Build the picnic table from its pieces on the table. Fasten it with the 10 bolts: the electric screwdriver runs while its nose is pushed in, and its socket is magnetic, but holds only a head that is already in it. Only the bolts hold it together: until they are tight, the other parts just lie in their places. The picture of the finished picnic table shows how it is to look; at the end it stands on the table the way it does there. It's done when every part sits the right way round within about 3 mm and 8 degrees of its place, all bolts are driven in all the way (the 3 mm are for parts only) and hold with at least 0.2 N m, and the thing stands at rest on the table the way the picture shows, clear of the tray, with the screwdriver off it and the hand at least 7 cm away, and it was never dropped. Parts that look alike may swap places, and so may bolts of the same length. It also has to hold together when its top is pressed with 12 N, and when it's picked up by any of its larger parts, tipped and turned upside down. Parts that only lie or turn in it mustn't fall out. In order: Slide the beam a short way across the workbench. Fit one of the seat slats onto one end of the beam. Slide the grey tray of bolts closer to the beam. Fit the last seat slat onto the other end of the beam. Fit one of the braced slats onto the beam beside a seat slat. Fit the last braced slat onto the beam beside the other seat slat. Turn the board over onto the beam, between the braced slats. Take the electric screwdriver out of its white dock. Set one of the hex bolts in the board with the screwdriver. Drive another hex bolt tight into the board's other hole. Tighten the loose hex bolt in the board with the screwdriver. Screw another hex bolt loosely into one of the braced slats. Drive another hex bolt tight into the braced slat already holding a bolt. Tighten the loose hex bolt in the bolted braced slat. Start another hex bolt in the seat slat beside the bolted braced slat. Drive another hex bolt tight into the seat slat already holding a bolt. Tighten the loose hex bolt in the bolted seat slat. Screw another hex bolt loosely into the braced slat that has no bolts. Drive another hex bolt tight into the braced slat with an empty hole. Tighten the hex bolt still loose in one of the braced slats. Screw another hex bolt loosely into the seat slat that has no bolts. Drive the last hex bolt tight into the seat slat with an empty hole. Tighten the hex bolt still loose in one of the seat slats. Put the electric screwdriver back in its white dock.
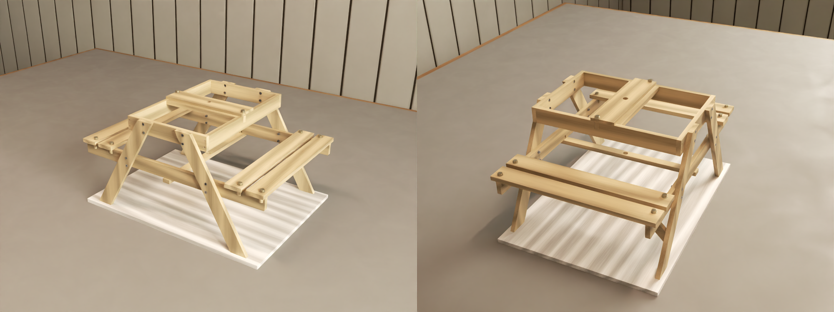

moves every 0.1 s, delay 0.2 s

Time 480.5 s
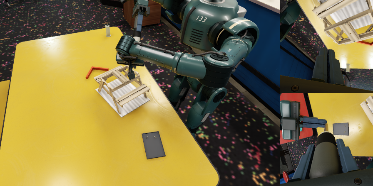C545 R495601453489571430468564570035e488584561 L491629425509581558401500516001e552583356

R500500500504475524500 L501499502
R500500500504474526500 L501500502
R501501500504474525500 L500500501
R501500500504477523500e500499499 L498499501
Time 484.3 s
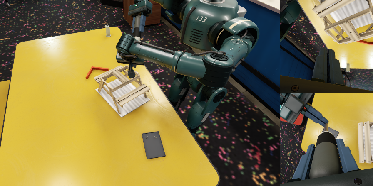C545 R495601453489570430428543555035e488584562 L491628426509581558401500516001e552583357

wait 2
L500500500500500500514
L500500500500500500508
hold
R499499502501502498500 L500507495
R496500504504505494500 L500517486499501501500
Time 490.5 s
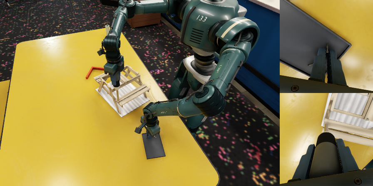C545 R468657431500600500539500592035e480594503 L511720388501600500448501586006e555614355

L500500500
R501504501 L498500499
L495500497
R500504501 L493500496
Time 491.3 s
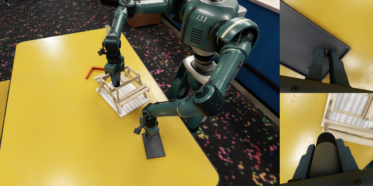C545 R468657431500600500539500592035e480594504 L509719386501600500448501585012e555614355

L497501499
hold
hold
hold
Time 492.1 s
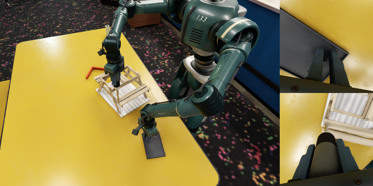C545 R468658431500600500539500592035e480594503 L508720386501600500448501585012e554615356

hold
L499501499
hold
R500504501 L499501499500500500488
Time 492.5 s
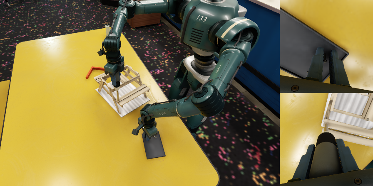C545 R468658431500600500539500592035e480594503 L508720386501600500448501585012e554615356

hold
hold
hold
hold
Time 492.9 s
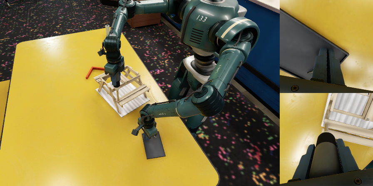C545 R468658431500600500539500592035e480594504 L508720386501600500448501585001e554615356

hold
R500503500
hold
hold
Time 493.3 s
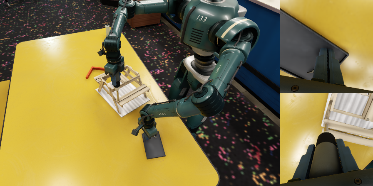C545 R468658431500600500539500592035e480594504 L507720386501600500448501585001e554615356

hold
L500496500
R500504500 L500486500500499500500
L500473500502496500500
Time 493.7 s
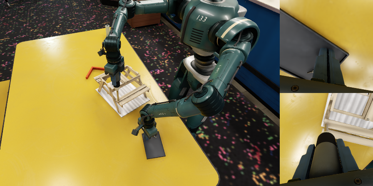C545 R468658431500600500539500592035e480594504 L508720386501600500448501586001e554615356

L501461499506492498500
L502454498509488497500e519477484
L501450498511485496500
L501448499512483495500
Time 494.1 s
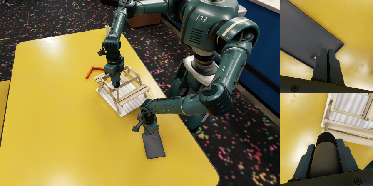C545 R468658431500600500539500592035e480594503 L508706385502600506441497581001e558609352

L500447498512483495500
L501447498512483494500e519481492
L501447498511484493500
R500504501 L500448498511484492500
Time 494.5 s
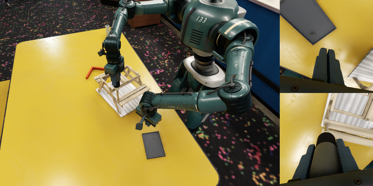C545 R468658431500600500539500592035e480595504 L508683385504597523423488562001e568600346

L502450498511484491500
R500503500 L501448498511484491500
L501448498511485491500
L501451498510486491500e506487500
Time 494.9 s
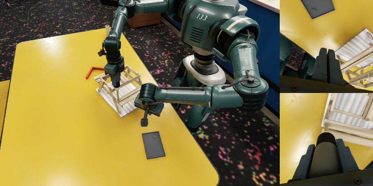C545 R468658431500600500539500592035e480594504 L509660384507591540409490540001e575594344

R500504500 L501458497509488491500
L501466498507491492500
L500477498505494495500
L501488499503497497500
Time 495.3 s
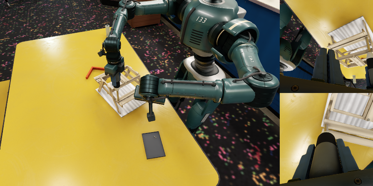C545 R468658431500600500539500592035e480595504 L509638383509583556402498518001e579588343

L500495499
hold
R500505501
hold
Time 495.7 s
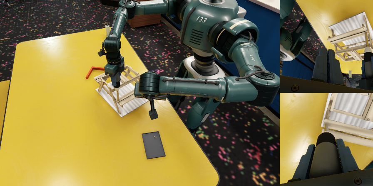C545 R468658431500600500539500592035e480595503 L510635382509581558401500515001e579588343

hold
R500504500
hold
L500500500
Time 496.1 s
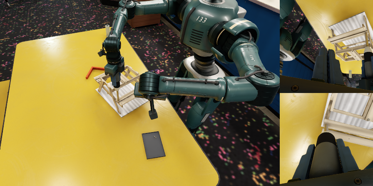C545 R468659431500600500539500592035e480595504 L509635383510581558401500516001e579588343

hold
hold
hold
hold
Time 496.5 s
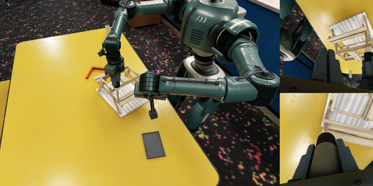C545 R468659431500600500539500592035e480595504 L510635383510581558401500516001e579588343

R500500500e500497500
R500497501
R504499504497500503500
R508500507494500507500
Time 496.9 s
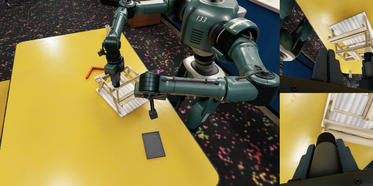C545 R468658431500600500539500592035e480594504 L510635383510581558401500516001e579587343

R511501510492500510500
R512503512491501511500
R513504512490501512500e497494528
R513505512490500511500
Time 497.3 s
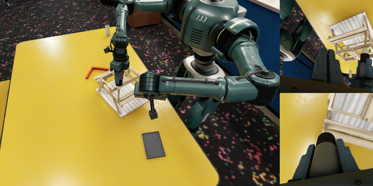C545 R472658434488599490539514591035e479593511 L510635383510581558401500516001e579587343

R511505511492500510500
R509504508493500508500
R505502505
R502498502
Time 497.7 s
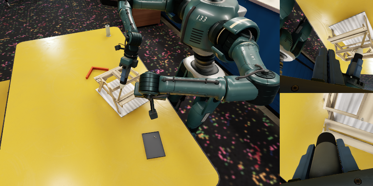C545 R478660440471592475535535587035e478592524 L510635383510581558401500516001e579587343

R502494502
R504489504e501491502
R507481507501500500500
R511477509503500498500
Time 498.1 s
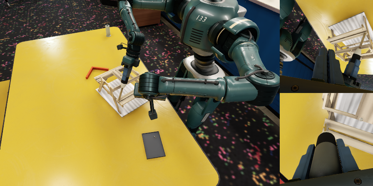C545 R479659441471592475535535587035e478590525 L509635382510581558401501516001e579587343

R517477515505500494500
R523480522507500491500
R526485525508500491500e503487511
R528490526507500492500
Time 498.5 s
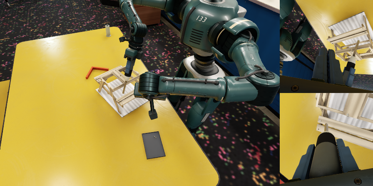C545 R486649448478596481537526589035e479585529 L509635382510581558401500516001e579587343

R529495527507500491500
R528498527508500491500
R524501524508500491500
R520505519508500491500
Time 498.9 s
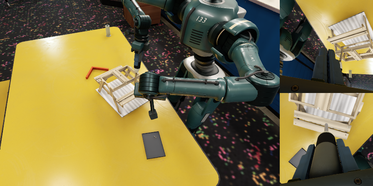C545 R498647459491599492539511591035e479582533 L509635383510581558401500516001e579588343

R512509512505500494500
R505510505502500497500e499503499
R502506501
hold
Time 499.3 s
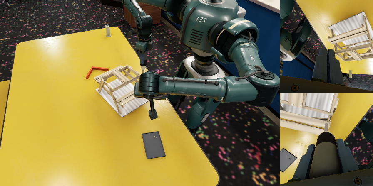C545 R503649465499600500540500592035e479584534 L509635383510581558401500516001e579588343

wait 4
L500500500
hold
hold
R501504500
R503510500
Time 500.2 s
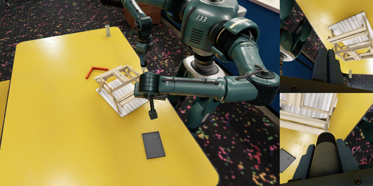C545 R504651465500600500540500592035e479584534 L509635383510581558401500516001e579587343

R503511499
R502508499
R500505499
R501503500500499500500
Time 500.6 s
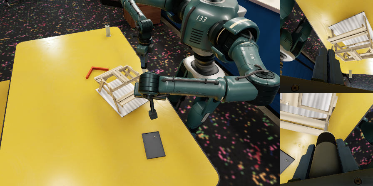C545 R504654465500600500539500592035e479586533 L509635383510581558401500516001e579587343

R500503500500491500500
R500503500500479500500
R499501500500470500500
R499501501500466500500e501499500
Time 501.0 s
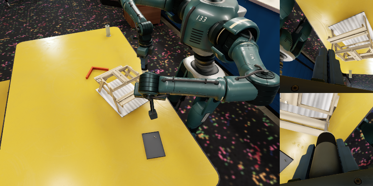C545 R505656464500600500534500594035e478588533 L509635383510581558401500516001e579587343

R500501500500464501500
R501500499500463501500
R501500500500466501500
R501498500500472500500
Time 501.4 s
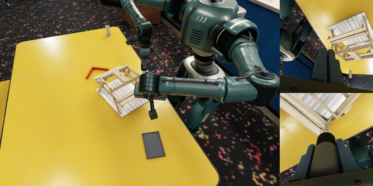C545 R504657464500600500479500598035e478588533 L509635383510581558401500516001e579588343

R500498501500491500500
R499499502500513500500e501497502
R498499501500528500500
R498498500500535500500
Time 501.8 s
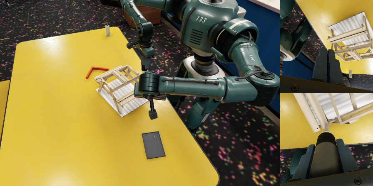C545 R504657464500600500452500588035e478589533 L509635383510581558401500516001e579588343

R498499499501537501500
R499499498501537501500
R500499498500534501500e500496496
R501499499500529501500
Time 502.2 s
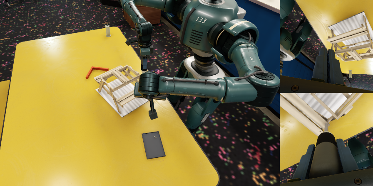C545 R504657464501600500498500600035e479588533 L509635383510581558401500516001e579588343

R501499500500519501500
hold
hold
R499499500
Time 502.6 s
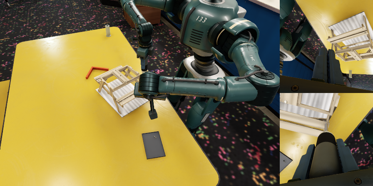C545 R505657464500600501539499592035e478588532 L509635383510581558401501516001e579588343

hold
hold
R500499500499500501500
hold
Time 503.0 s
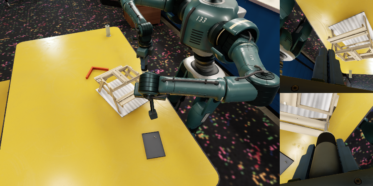C545 R504657464500600501540499592035e478588532 L509635383510581558401501516001e579588343

hold
hold
hold
R500501500
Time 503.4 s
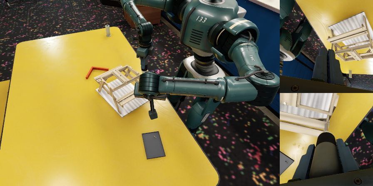C545 R505657464500600500540500592035e478588532 L509635383510581558401500516001e579588343

R500503500
R500504500
R500504500
R500504500
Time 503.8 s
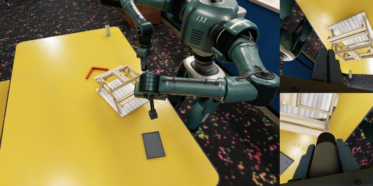C545 R505657464500600500540500592035e478588532 L510635383510581558401500516001e579588343

hold
hold
hold
hold
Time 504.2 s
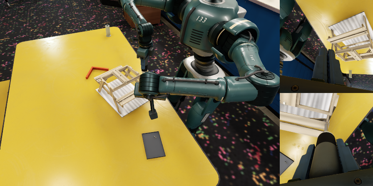C545 R505658464500600500540500592035e478588532 L510635383510581558401500516001e579588343

hold
R500503500
R500504500
hold
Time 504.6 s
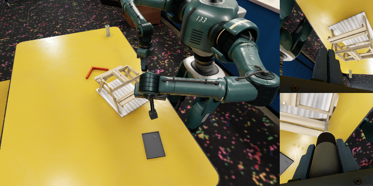C545 R505658464500600500540500592035e478588532 L510635383510581558401500516001e579588343

hold
hold
R499503500
hold
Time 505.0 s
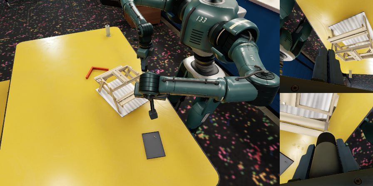C545 R505658464500600500540500592035e478588532 L510635383510581558401500516001e579588343

hold
hold
R500504500
hold
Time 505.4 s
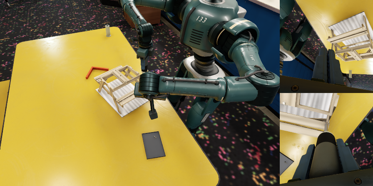C545 R505658464500600500540500592035e478588532 L510635383510581558401500516001e579588343

hold
hold
hold
hold
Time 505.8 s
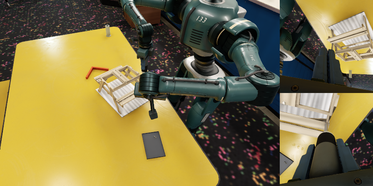C545 R505659464500600500539500592035e478589532 L510635383510581558401500516001e579588343

hold
hold
hold
hold
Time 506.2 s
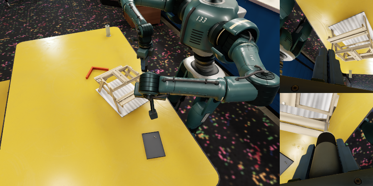C545 R505658464500600500540500592035e478589532 L510635383510581558401500516001e579588343

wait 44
R499501500
R499498501
R499497503498500500500
R499499508494500500500
R497500513490500499500
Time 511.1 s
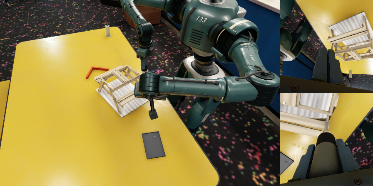C545 R505658465500600500540500592035e478588532 L509635383510581558401500516001e579588343

R496501517487500498500
R496502519485500497500
R496503519485500497500
R497504518486500498500
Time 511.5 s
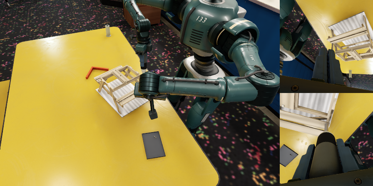C545 R503658471503598482540515591035e481591548 L509635383510581558401500516001e579588343

R498504515489500499500
R498503510493501499500
R498500505
R499497503
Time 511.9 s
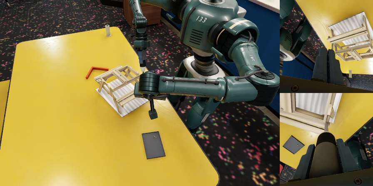C545 R502660478507592462541532585035e493598572 L509635383510581558401500516001e579588343

R499492504
R499485504499499501500
R499478502498498501500
R498471497496496503500e505488505
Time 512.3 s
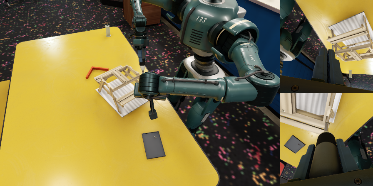C545 R501657480507592462540533586035e495597574 L509635383510581558401501516001e579588343

R497466489494493507500
R496462483493490509500 L498501504
R496462480492489509500 L493501514
R495462480491490510500 L487501525
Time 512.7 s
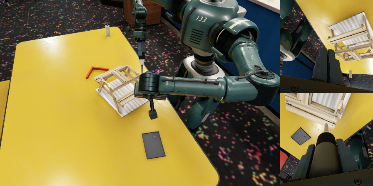C545 R500645477503590456531541586035e496593575 L509635383510581558401500516001e579587343

R495461480491491511500 L482501535
R496461480492491511500e496485492 L479501541e472495511
R496461480493490511500 L478501542
R495461480493491511500 L478500542
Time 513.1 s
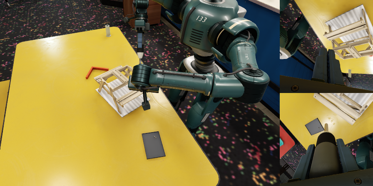C545 R499629468497584446511554583035e494588572 L503636395510581558401501516001e572587345

R495462481492491511500 L478500542
R495464481492492511500 L482499538e474495516
R495467482493493511500 L488495532
R496473485495494509500 L494492524
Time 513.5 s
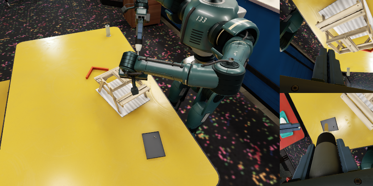C545 R496611459492576435488564576035e492581567 L492636415510581558401501516001e556585353

R498481489497495506500 L499492516
R499488494498498504500e501494498 L501494509
R500494498 L501497504
R500498500499500500500
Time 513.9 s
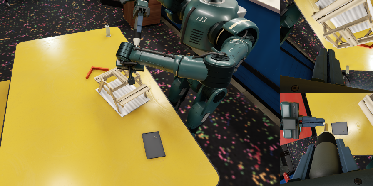C545 R495603454489572431476566572035e490579564 L491633422509581558401500516001e553583356

L500499500
hold
hold
hold
